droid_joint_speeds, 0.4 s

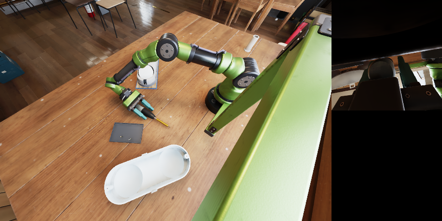R joints -29 71 15 58 -32 133 -18, 258 313 19, -88 -10 -47, 12 -99 0, 50. Camera 21 451 527, 30 -36 -88, -77 -64 0

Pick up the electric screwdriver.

[0.00, 0.00, 0.00, 0.00, 0.00, 0.00, 0.00, 1.00]
